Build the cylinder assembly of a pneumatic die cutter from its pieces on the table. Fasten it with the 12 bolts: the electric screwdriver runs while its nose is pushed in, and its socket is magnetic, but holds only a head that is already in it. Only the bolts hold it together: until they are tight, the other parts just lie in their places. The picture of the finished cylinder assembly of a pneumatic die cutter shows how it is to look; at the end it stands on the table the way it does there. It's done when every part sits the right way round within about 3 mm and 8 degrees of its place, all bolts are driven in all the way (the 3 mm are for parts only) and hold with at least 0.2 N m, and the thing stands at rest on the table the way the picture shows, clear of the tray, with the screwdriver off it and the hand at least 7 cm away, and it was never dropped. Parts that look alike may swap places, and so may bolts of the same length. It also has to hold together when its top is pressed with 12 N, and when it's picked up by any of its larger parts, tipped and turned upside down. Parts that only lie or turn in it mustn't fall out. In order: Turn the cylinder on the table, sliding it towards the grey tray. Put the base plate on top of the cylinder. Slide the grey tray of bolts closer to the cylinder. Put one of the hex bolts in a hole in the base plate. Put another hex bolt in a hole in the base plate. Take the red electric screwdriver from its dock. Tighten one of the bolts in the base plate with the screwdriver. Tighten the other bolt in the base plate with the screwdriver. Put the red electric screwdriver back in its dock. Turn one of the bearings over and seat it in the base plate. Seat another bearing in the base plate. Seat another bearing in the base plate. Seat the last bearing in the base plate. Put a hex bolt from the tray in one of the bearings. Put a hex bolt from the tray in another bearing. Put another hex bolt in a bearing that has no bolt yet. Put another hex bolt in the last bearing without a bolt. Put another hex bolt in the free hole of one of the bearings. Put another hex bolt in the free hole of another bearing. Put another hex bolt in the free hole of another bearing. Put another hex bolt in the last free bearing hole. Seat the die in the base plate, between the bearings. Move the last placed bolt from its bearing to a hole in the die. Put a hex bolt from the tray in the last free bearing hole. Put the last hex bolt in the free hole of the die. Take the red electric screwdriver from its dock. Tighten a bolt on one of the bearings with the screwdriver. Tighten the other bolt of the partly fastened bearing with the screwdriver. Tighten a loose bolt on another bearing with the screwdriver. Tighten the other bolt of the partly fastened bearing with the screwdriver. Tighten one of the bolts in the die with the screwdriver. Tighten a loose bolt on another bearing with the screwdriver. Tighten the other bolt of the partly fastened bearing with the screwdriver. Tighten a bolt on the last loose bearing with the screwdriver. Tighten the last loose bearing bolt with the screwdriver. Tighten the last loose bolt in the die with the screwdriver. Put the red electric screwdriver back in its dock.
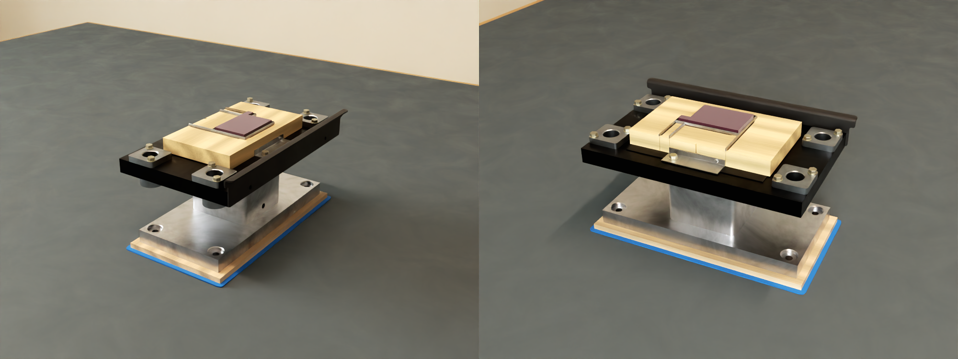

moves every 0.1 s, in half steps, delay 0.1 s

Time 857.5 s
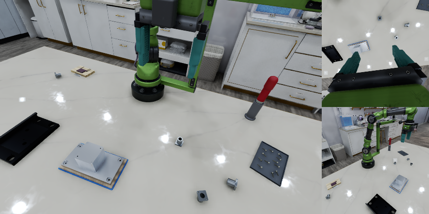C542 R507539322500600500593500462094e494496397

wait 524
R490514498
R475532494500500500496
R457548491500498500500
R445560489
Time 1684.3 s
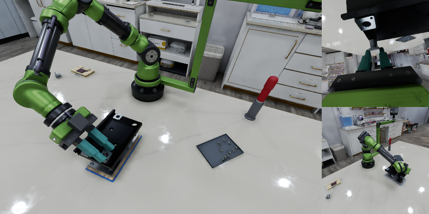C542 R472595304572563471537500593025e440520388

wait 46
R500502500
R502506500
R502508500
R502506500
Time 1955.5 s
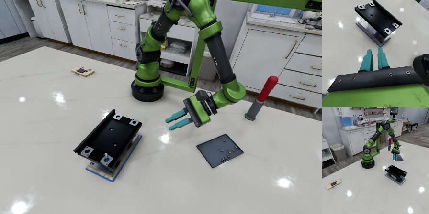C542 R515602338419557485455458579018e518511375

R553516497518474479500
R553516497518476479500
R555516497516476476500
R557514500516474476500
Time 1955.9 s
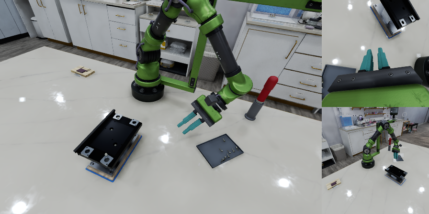C542 R527605337433572480435457563018e516510376

R557514502518474477500
R555512501518476477500
R553510501518476477500
R553510499516474476500
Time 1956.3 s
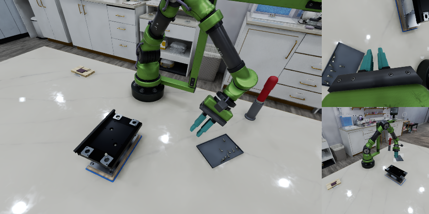C542 R539608337451585479418463543018e513509375

R555510499516474478500
R559510500518476479500
R559510500518476477500
R557508500518476477500
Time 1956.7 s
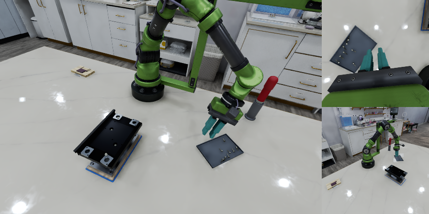C542 R551611337470594483406473522018e511511372

R555510499518474477500
R553512499516474476500
R549516500516476478500
R544524502515480482500
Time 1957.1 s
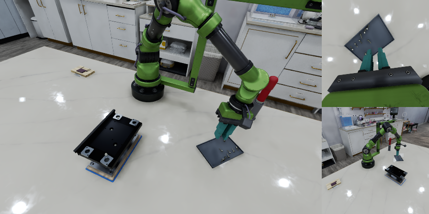C542 R563613337489599492401489500018e509514367

R534528502511486486500
R518526501506492491500
R504522501
R500514500
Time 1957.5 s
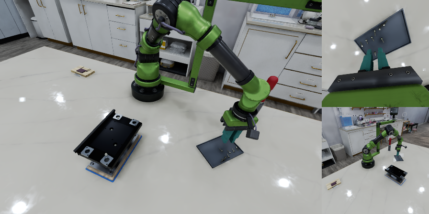C542 R570618338500600500401500489018e509520361

R500508502
R500504500
hold
hold
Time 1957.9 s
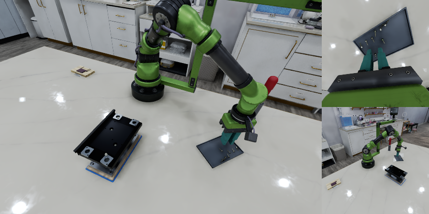C542 R571620338500600500401500489018e509521360

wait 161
R500506502500502500493
R504514503500506500500
R504518503500506500500
R504516501500504500500
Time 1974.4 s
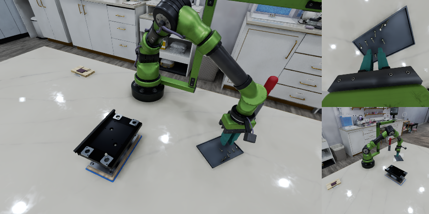C542 R571622338500600500400500491018e510522360

R502510500
R500506500
hold
R500502500
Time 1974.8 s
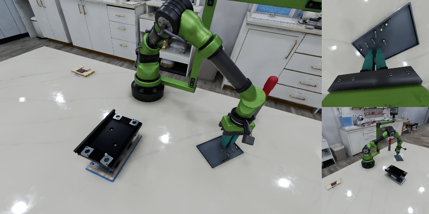C542 R571624338500600500400500492011e511523359

R500502500500500500489
hold
hold
hold
hold
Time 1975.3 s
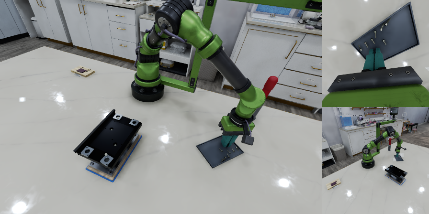C542 R571625338500600500400500492006e511523359

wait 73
R500500500
R500484500
R498458500498502502500
R485450495491508507500
R469458491483516513500
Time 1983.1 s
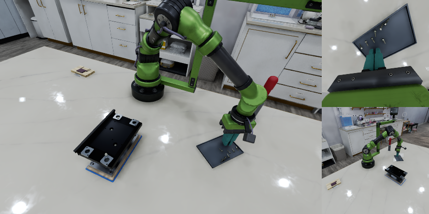C542 R571620338500600500400500493006e510521361

R458472487481522517500
R452482484479524519500
R450488485477524518500
R448486485477524518500
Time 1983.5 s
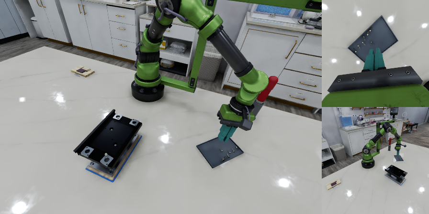C542 R563614335487598487401488509006e510513368

R446484485477524518500
R447486489479522519500
R446486493479522519500
R444486493477524518500
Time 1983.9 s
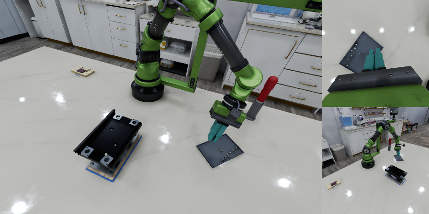C542 R552611333473593475406480526006e512510374

R442484494476524520500
R440482494478524521500
R440482494479524519500
R440480496477522518500
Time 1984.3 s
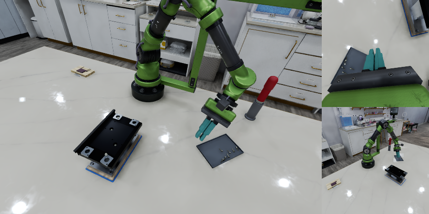C542 R538607331453581465417473549006e515508378

R440480496477522518500
R440484498479524519500
R441486500479524519500e505506493
R441484502477524518500e498508486
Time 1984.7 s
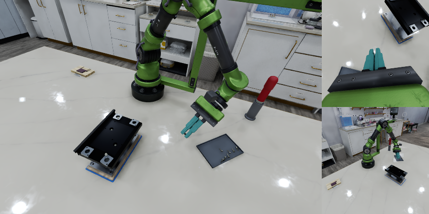C542 R527603330438569462429472565006e516508380

R441482502477524518500
R439482502479524519500
R436480505479522519500
R433480511477522518500
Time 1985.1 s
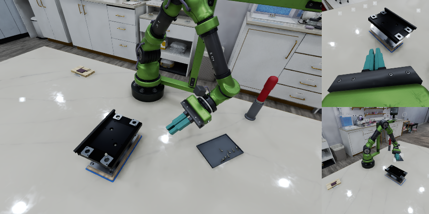C542 R514600330423553464446476581006e517509378

R437480514477524518500
R439482514479524519500
R442482518479524519500
R443484523477524518500e501512484
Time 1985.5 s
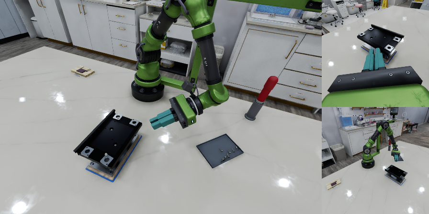C542 R498595333410534472466486593006e518510377

R450488522479522517500
R456494519483518515500
R472506511488512510500
R485518506493506505500
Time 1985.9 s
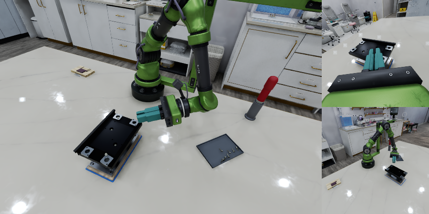C542 R487592337403519483483498598006e518513373

R493518503
R498512502
hold
R498502500
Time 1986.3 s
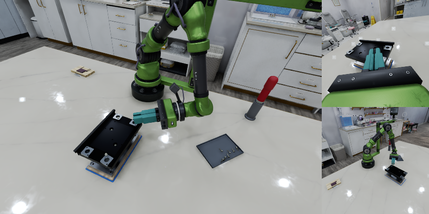C542 R485595338402516485485501599006e519515370

R498502500
hold
hold
hold
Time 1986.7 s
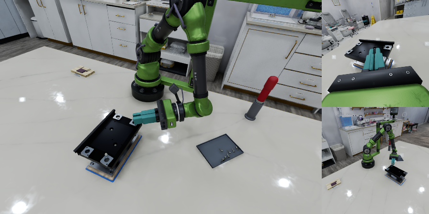C542 R484596338402516485485501599006e519516370

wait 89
R500502500
R500504500
R500504498
hold
R500504500
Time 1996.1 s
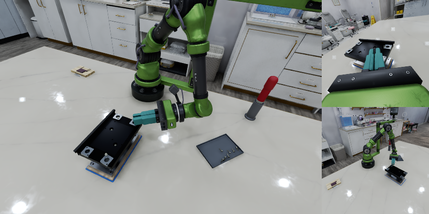C542 R484596338402516485485501599006e519516370

R502506500
R500504500
R500500500
hold
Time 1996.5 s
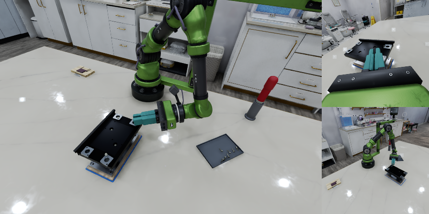C542 R484597338402515486485501599006e520517369

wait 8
R500500498
hold
R500502498
R502502498
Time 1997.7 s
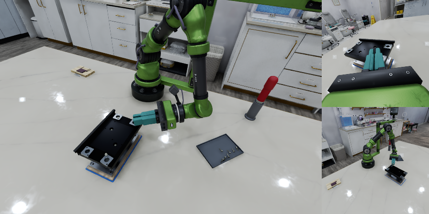C542 R484597338402516485485501599006e519516370

hold
R502502502
hold
R501502504
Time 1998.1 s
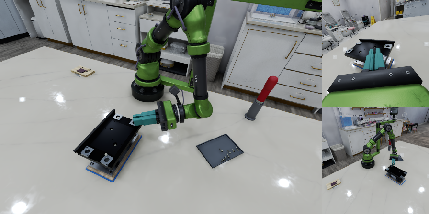C542 R485597338402516486486501599006e520517369

R499502504
R498502502
hold
R498502500
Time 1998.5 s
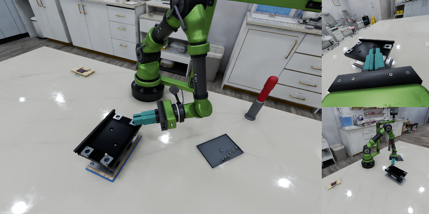C542 R484597338402516485485501599006e520516370

R498502498
R499500496
R500500498
hold
R502502502
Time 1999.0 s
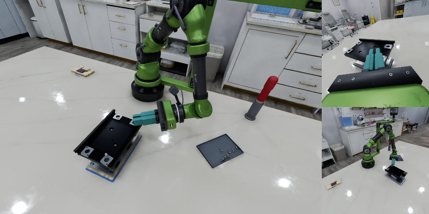C542 R484597338402516486485501599006e519516369

hold
hold
hold
hold
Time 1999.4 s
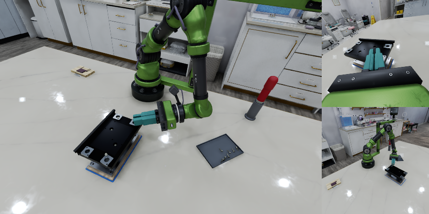C542 R484597338402516485485501599006e520517369

hold
hold
Re536500524
hold
hold
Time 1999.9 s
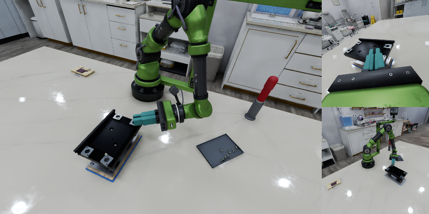C542 R484597338402516486485501599006e523517371

R500502500
R500504500
R500506500e493504491
hold
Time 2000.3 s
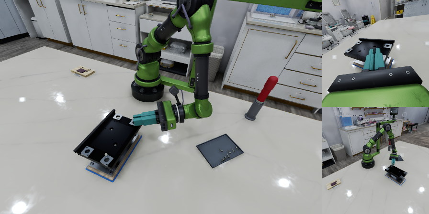C542 R484598338402516485485501599006e524517372

R500504502e490504488
R500504502
R500504500e491504490
hold
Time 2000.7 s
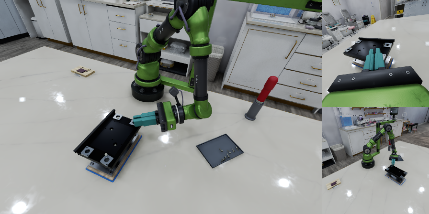C542 R484598338402516485485501599006e522517370

R500500500
hold
hold
hold
hold
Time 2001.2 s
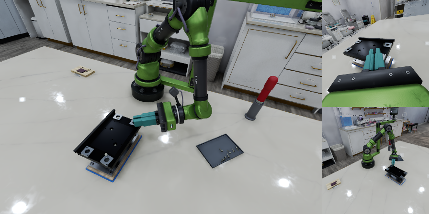C542 R484599338402516485485501599006e522518370

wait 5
R500500500500500500514
R500500500500500500506
hold
hold
hold
hold
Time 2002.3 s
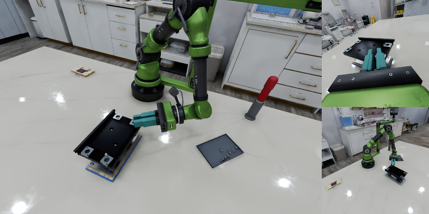C542 R484599338402516485485501599012e522518370

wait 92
R500498500
R508482501
R520462501e482480513
R528464501490504498500e477482506
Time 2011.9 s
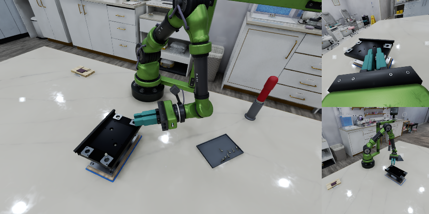C542 R486596338402516485485501599012e521516371

R528476501477510494500
R528490501469514493500
R526502500467514492500
R522508500467514490500
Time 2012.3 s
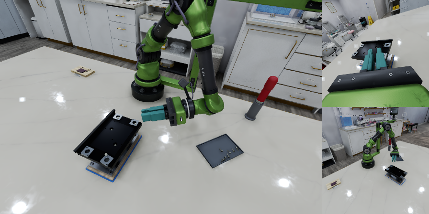C542 R492592338402518490493519598012e519514372

R522506500467514490500
R523506498467514492500
R523508496465514492500
R523508498465516492500
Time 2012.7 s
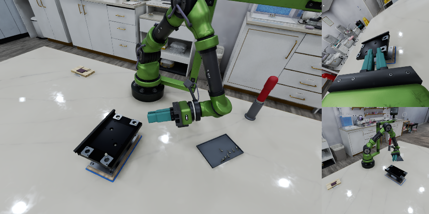C542 R497593338403523495505543590012e520516371

R523506498467516492504
R525508498467516492500
R525508498467516492500e498508489
R523508498469516493500
